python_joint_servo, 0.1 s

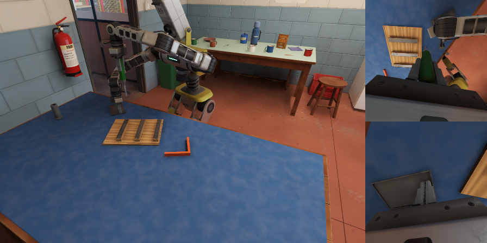R joints 52 49 -66 104 -115 91 -109, 420 -222 15, 0 0 -100, 34 94 0, 2. L joints 121 -13 -93 57 -60 98 15, 407 -123 339, 0 1 -100, -83 -56 -1, 28. Torso joints 358. Base. Camera 977 959 734, -59 -60 -55, -71 70 -1
right.servo_j([0.913, 0.847, -1.150, 1.822, -2.000, 1.582, -1.911])
right.gripper.move(0.002)
left.servo_j([2.104, -0.221, -1.619, 0.988, -1.045, 1.717, 0.255])
left.gripper.move(0.028)
torso.move(0.358)
base.move(0.000, 0.000, 0.000)

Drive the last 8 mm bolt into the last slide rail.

right.servo_j([0.919, 0.850, -1.146, 1.828, -1.993, 1.590, -1.908])
right.gripper.move(0.000)
left.servo_j([2.105, -0.221, -1.618, 0.988, -1.044, 1.719, 0.255])
left.gripper.move(0.000)
